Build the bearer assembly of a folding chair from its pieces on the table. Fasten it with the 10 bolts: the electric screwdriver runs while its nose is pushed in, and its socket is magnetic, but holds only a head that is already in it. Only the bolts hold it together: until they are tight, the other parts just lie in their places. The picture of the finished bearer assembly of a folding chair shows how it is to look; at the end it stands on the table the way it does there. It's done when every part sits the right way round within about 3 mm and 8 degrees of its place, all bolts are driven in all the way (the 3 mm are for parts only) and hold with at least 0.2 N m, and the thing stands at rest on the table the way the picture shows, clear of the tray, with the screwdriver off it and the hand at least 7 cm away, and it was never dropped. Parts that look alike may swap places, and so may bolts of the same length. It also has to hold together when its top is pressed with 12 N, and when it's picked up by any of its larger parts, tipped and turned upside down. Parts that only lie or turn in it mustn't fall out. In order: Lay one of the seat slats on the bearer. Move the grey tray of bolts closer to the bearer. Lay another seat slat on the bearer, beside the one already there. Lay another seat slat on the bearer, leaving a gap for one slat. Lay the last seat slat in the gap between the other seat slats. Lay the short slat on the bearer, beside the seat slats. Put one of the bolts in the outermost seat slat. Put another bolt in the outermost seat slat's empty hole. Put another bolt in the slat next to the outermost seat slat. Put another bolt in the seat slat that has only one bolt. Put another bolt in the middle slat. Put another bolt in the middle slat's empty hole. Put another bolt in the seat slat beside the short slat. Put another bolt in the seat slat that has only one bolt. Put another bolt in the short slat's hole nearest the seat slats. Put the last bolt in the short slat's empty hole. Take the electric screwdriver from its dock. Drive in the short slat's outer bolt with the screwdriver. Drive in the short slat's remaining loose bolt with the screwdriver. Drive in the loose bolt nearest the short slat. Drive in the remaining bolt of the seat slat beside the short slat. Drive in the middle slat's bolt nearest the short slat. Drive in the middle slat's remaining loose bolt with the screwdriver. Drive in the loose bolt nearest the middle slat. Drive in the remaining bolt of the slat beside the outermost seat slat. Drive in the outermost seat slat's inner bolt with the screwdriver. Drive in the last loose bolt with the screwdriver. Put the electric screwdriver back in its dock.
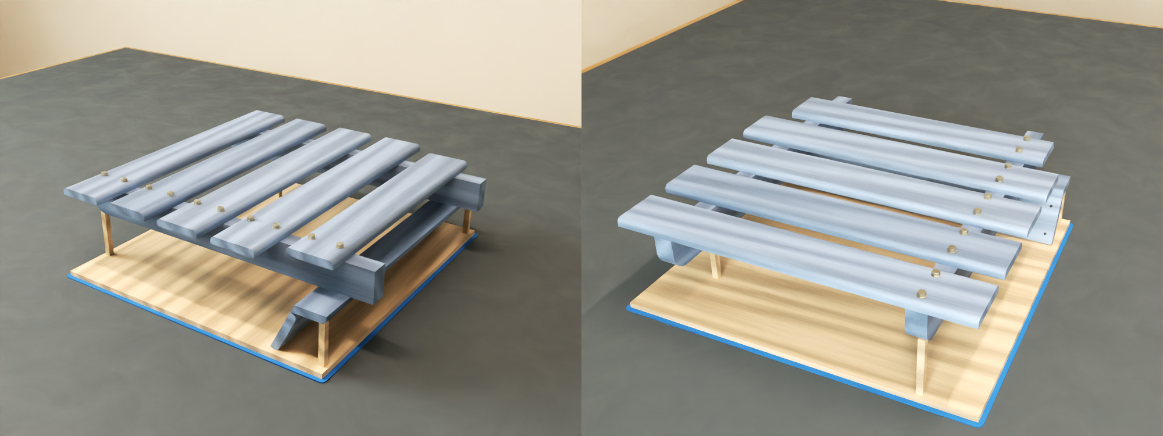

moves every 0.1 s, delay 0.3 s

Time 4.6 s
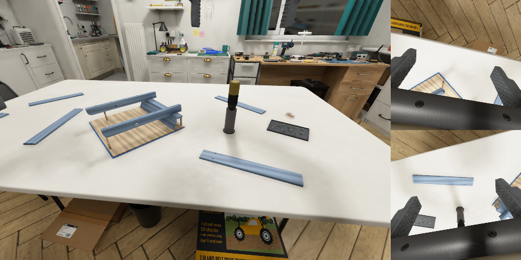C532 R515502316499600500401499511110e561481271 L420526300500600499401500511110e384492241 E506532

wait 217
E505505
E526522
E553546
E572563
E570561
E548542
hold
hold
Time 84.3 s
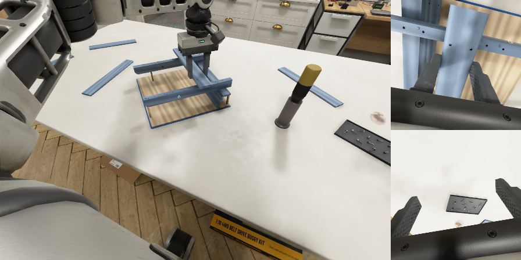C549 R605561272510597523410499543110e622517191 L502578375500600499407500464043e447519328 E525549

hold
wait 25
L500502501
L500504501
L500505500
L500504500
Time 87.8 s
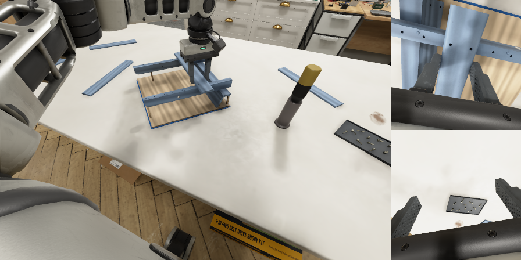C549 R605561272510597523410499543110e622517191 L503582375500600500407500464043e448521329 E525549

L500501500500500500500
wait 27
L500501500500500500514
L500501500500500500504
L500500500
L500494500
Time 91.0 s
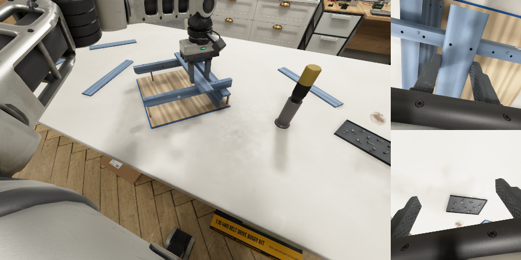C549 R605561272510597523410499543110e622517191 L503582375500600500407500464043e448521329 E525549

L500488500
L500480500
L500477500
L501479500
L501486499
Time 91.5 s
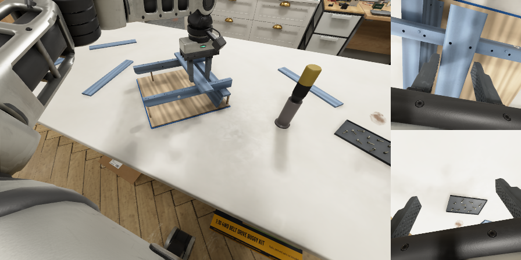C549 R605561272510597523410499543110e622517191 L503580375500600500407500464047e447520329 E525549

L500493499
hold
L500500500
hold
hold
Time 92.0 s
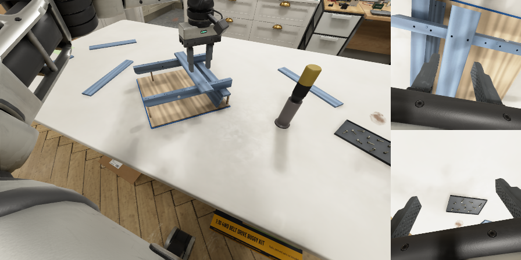C549 R605561272510597523410499543110e622517191 L503571374500600500407500464047e448517328 E525549

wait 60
R500499500501502500500
R500497500501506500500
R500495500500511500500
R501493500500515500500
R501492500500517500500
R501492499500518500500
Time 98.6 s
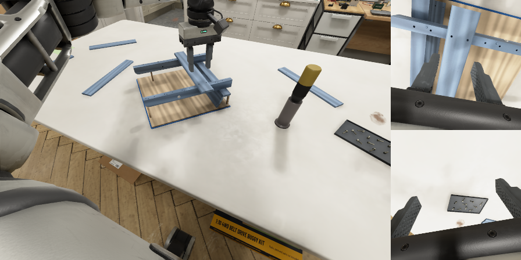C549 R605560272512597523412499548110e622516192 L503571374500600500407500464047e448517328 E525549

R500493499500518500500
R501493499500518500500
R501494500500515500500
R501496500500511500500
R501498500500506500500
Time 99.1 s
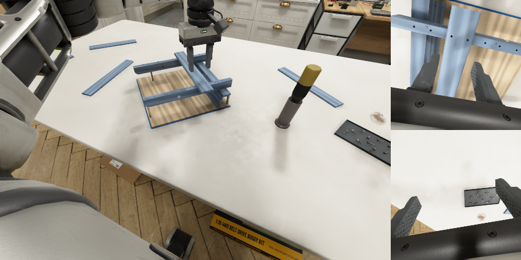C549 R605557271518597519430499571110e622513194 L503571374500600500407500464047e448517328 E525549

hold
hold
R500500500500500500500
hold
hold
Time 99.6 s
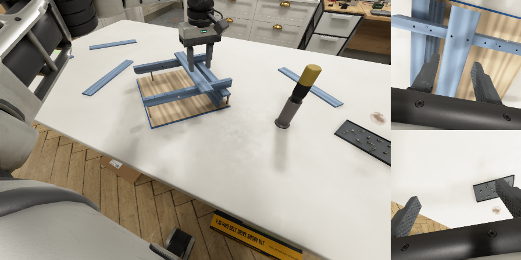C549 R606555271520597515443499582110e621511197 L503571374500600500407500464047e448517328 E525549

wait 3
R499500500 L499500500 B500500502
R498500502e498494502 L497500500500499500500e498496499 B500500507
R497500506500499500500 L492500501500498500500 B500500515
R495499510500497500500 L486500501500498500500 B500500522
R494500512499497500500 L483500501500497500500 B500500529
R494500512500497500500 L483500500500497500500 B500500535
R494500511500497500500 L483500500500497500500 B500500541
R494500511500497500500 L484500500500497500500 B500500547
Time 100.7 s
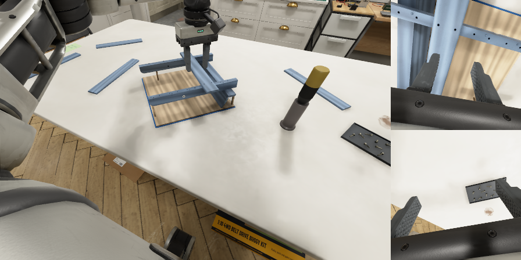C549 R604554274520597516441499581110e621509199 L500571375500600500408500462047e445516328 E525549

R494500511500497500500 L484500500500497500500 B500500553
R494500511500497500500 L484500500499497500500 B500500559
R493500510500497500500 L485500499499497500500 B500500564
R494500509501497500500 L486500499500497500500 B500500569
R495500508 L488500499 B500500573
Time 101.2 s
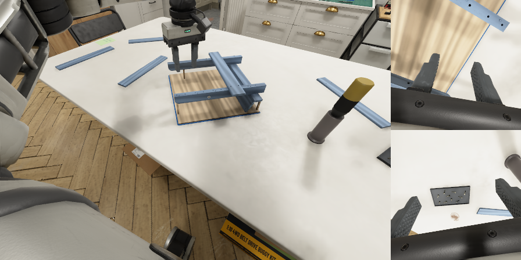C549 R601554280519597516437500577110e620505209 L490571375500600500410500456047e433516325 E525549

R495500507500498500500 L489500499500498500500 B500500576
R495500507500498500500 L490500499 B500500579
R496500506500498500500 L491499499500499500500 B500500582
R497499505 L493499500500499500500 B500500584
R498499504500499500500 L494500500500498500500 B500500585
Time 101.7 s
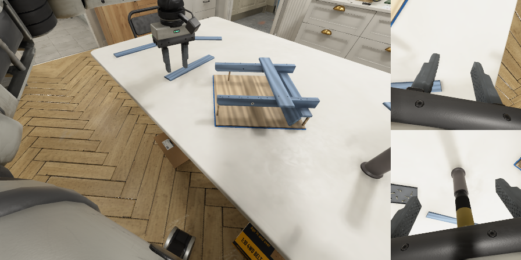C549 R598554284519597517434499575110e619503210 L484571374500600500412500452047e431516325 E525549

R498500503 L495500499 B500500586
L497500499 B500500586
R499500501 L498500500 B500500586
B500500585
R500500499 L500500500 B500500584
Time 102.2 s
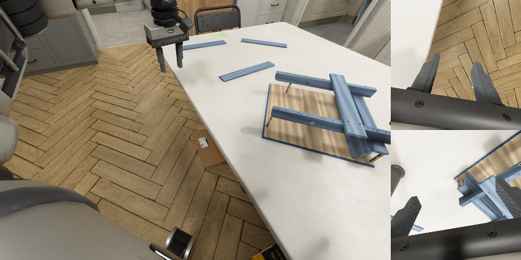C549 R597554287518597517432499573110e619502217 L480571374501600500413500450047e424516322 E525549

R501500498 L503500500 B500500582
R502500497 L505500500 B500500579
R503500496 L506500500500501501500 B500500576
R503500495500501500500 L507500501500502500500 B500500572
R504500495500502500500 L508500501500502500500 B500500568
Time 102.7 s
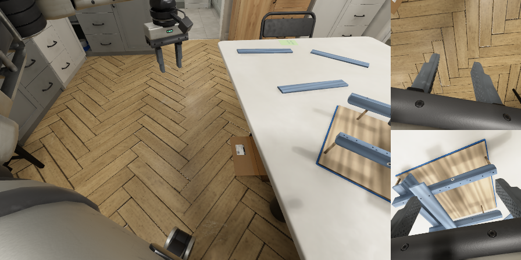C549 R597554287518597518432499573110e619502213 L481571374501600500413500450047e427516324 E525549

R504500494500502500500 L509500501500502500500e509496501 B500500563
R505500493501502500500 L511500500 B500500559
R505500492501502500500e501501491 L512499500500502500500 B500500553
R505499491500502500500 L512499501500502500500 B500500547
R505500490500503500500 L514500501500503500500 B500500541
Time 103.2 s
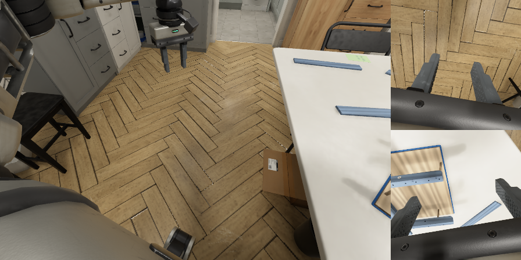C549 R598554284519597517434500575110e619503210 L484571374500600499412500453047e431515325 E525549

R506501490500503500500 L515501500500503500500 B500500535
R506500489500503500500 L516500500500503500500 B500500528
R506500489500503500500 L516500500500503500500 B500500522
R507500488500503500500 L517500500500503500500 B500500515
R507500488500503500500 L518500500500503500500 B500500507
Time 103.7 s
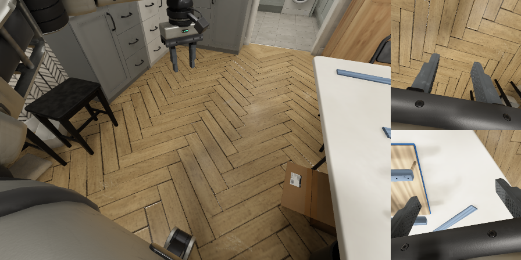C549 R601554279519597517437499578110e621506205 L492571375501600499410500457047e438515326 E525549

R507500488500503500500 L518500500500503500500 B496500502
R506500489500503500500 L515500499500503500500 B487500500
R503500492 L509499499 B474500500
R500499495500501500500 L504498499501501500500 B460500500
R500499497 L502499499 B449500501
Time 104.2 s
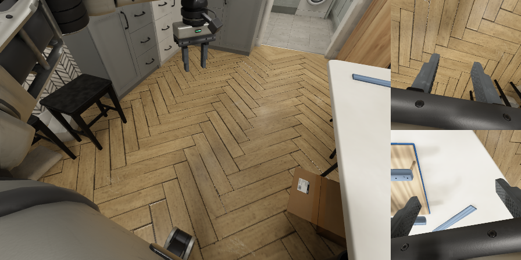C549 R604554273520597516441499581110e621509198 L500571375500600499408500462047e445516327 E525549

R499499499 L500499499 B442500501
B438500500
R500500500 L500500500 B436500500
B437500501
L499500500 B441500501
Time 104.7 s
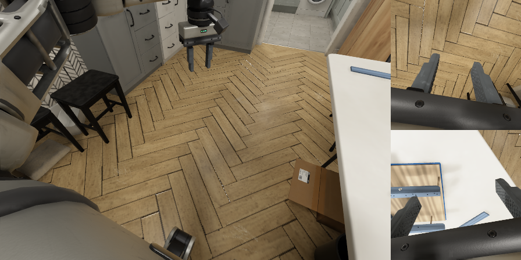C549 R605554271520597515443499582110e621511197 L503571375500600500407500464047e448516328 E525549

L500500500 B449500500
B459500500
B470500500
B483500500
B495500498
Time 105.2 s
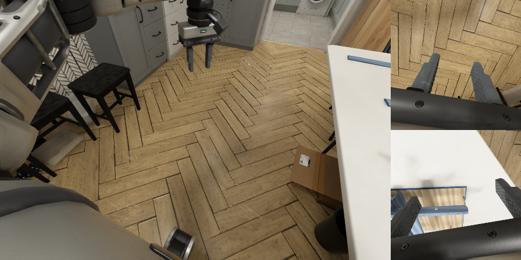C549 R606554271520597515443499582110e621511197 L503571375500600500407500464047e448516328 E525549

R502501499499501500500 L504502501 B501500492
R504501493499502500500 L511501501499502500500 B501500481
R506500486500503500500 L519500498500504500500 B500500470
R508500482501504500500 L524499497500505500500 B499500459
R508500481500505500500 L526500497500505500500 B499500450
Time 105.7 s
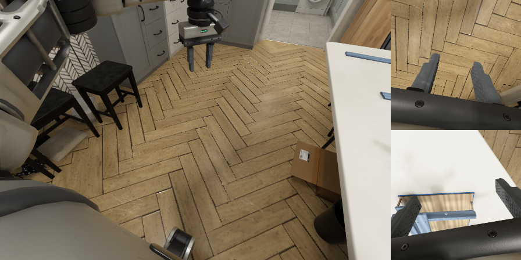C549 R606554270521597514444500583110e621511194 L504571374500600500407500464047e451516328 E525549

R507500481500505500500 L525500497500504500500 B499500442
R507500483500505500500 L523500497501504500500 B500500435
R506500485500504500500 L520500497501504500500 B500500428
R504500487500503500500 L517500497500503500500 B500500424
R503500489500502500500 L514500498500503500500 B500500421
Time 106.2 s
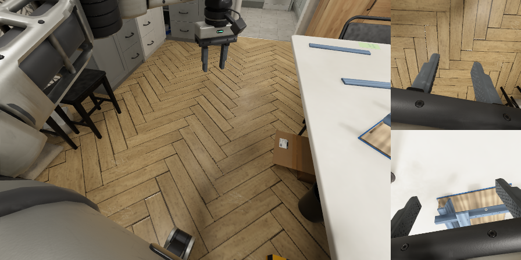C549 R610554261522597513450499587110e620519184 L517571373500600499404500472047e465517328 E525549

R503500492499502500500 L510500498 B500500419
R502500495 L507500499 B500500419
R500499497500501499500 B500500420
R499500500 L500500500 B500500423
R499500504500499500500 L495500501 B500500428
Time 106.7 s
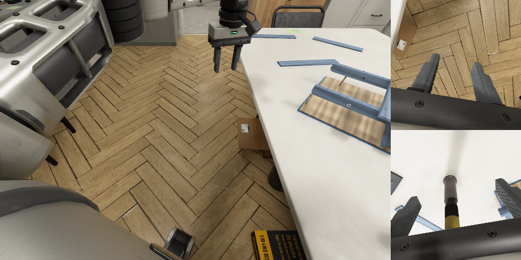C549 R611554256522597512454499589110e620523183 L524571372500600499403500477047e468518326 E525549

R498500507 L491500502500499500500 B500500434
R497500509499498500500 L488500503500498500500e488495502 B500500441
R496500511500497500500 L485500503500497500500 B500500449
R495500514500496500500 L482499503500496500500 B500500458
R494500516500496500500 L479500503500496500500 B500500468
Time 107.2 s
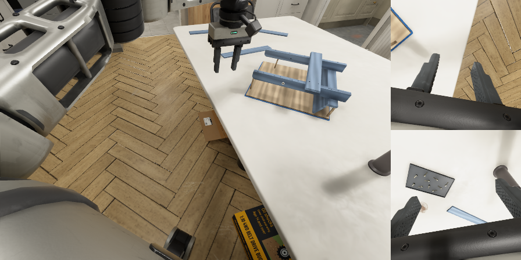C549 R611554257522597513454499589110e620522184 L523571372500600499403500476047e467518326 E525549

R493500518500496500500 L477500503500496500500 B500500479
R492500519500496500500 L474501503500496500500 B500500489
R492499518500495500500 L474500503500495499500
R493499516500496500500 L478500502500496499500
R495500511500497500500e498490509 L485500500500497500500
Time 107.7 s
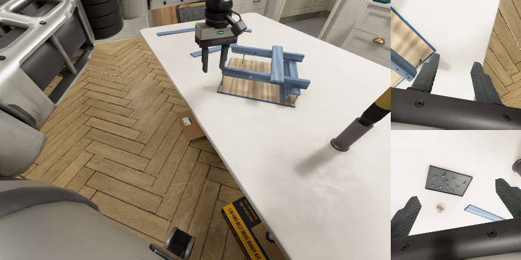C549 R608555264521597514448499586110e621516190 L513571374500600499405500470047e457517328 E525549

R498500506 L492500500e494497498
hold
R500500500
hold
hold
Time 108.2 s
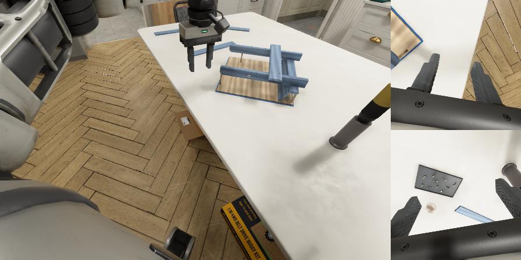C549 R606554271521597515443500582110e621510197 L503570375500600500407500464047e448515328 E525549

hold
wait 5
E490500
E465500
E431500
E399500
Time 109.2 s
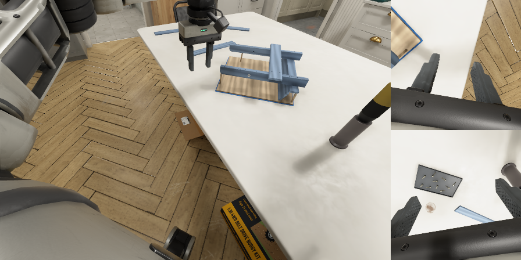C549 R605554272521597515443500582110e621510198 L502570375500600500407500463047e447515327 E525549

E378500
E374500
E388500
E419500
hold
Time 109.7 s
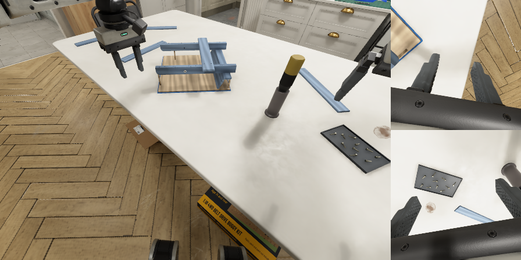C549 R578554312513597522414500551110e623510251 L442570363500600500431500428047e411515297 E500549

hold
hold
hold
hold
hold
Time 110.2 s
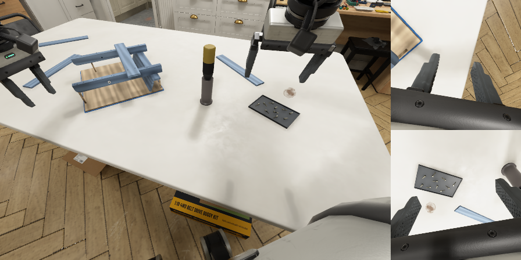C549 R544554334504597525402500518110e608510292 L399570335501600500459500409047e393515263 E480549

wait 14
R500500501500501500500 L500499497
R502501502499505500500 L499497487501498502500
R504503503499509500500 L498495475502497504500
R506506504499514501500 L499492462502495505500
R507508505498517501500 L500490453502494506500
R508508506498518501500 L499490448502494506500e478490455
R508508507498519501500 L498490447502494506500
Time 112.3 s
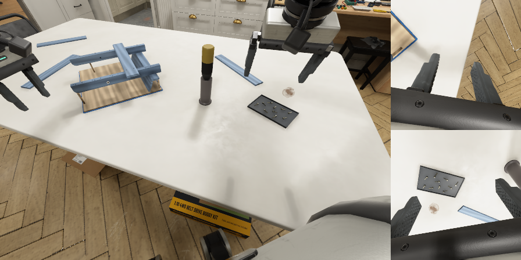C549 R545555335506597523404500527110e607510293 L398569328497600502462500407047e386513253 E480549

R508508507498519501500 L497490446501493506500
R507509507498519501500 L496490446501493507500
R507509507498518501500 L497491447501493507500
R507508507499518501500 L498492451500494506500
R507507507499519501500e498498501 L498494463500495505500
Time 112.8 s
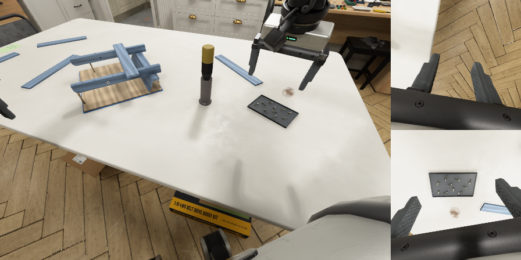C549 R549559339511598516419500558110e606510295 L397563300485599505473501404047e376511229 E480549

R507507507499519502500 L499496476500497503500e498501483
R507507507499518502500 L499498489499498502500
R507508507499518502500
R507509507499519502500 L500501500499500500500
R506508507499519502500
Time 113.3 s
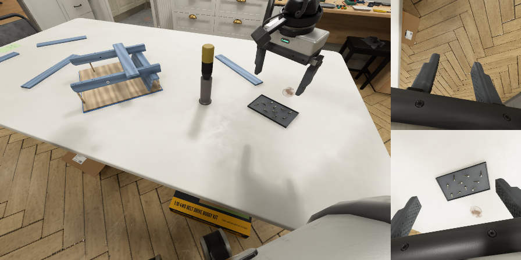C549 R553564342513599509443500582110e605510296 L396561280475597505481501402047e373513216 E480549

R506508507499518502500
R506508507500518502500e500509502
R506508507500519502500
R507508507500519502500
R507507507500518502500
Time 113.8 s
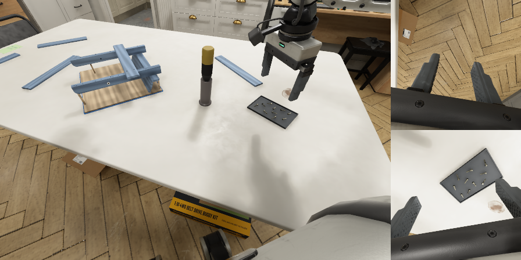C549 R556568346511599503471500596110e605512297 L396561280475597504482500402047e373514216 E480549

R507507507500518502500
R507507507500519502500
R506508507500519503500
R506508507501518503500
R506508508501518502500
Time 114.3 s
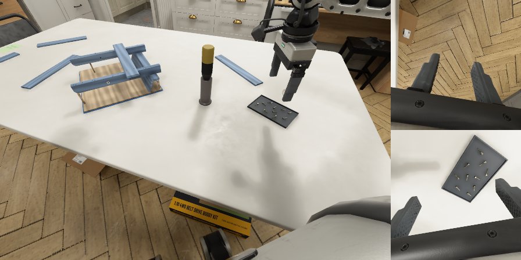C549 R560572350508600499509500600110e605515298 L396560280475597504482500402047e373513216 E480549

R506508508501519502500
R506508508501519502500
R507508508501518502500e502508500
R507508508501518501500
R506510508502518501500
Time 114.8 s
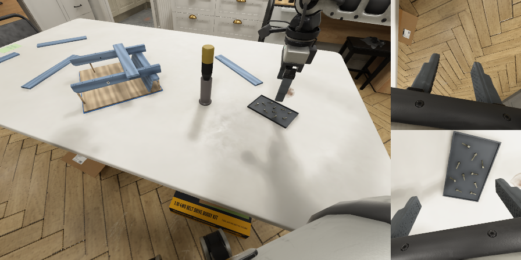C549 R563576354503600498540500592110e606516298 L396560280475597504482500402047e373513216 E480549

R505511507502516502500
R504513505501512501500
R503513503500507501500
R501508501500503500500
hold
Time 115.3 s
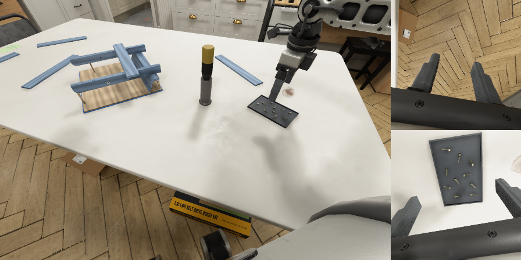C549 R567581358500600500567500574110e606520298 L396560280475597504482500402047e373513216 E480549

hold
hold
hold
hold
hold
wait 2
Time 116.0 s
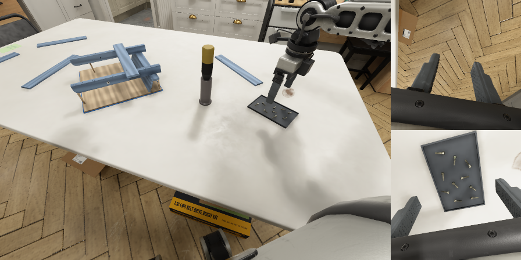C549 R567584358499600500572500569110e606520298 L396560280475597504482500402047e373513216 E480549

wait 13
R500502500
R500509500
R500517500
R501526500
R502530499
R502528499
R501522500
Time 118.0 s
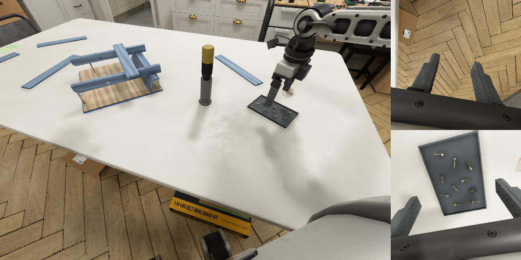C549 R567589358499600500572501569110e606521298 L396560280475597504482500402047e373513216 E480549

R500515500
R500509499
R500505499
hold
hold
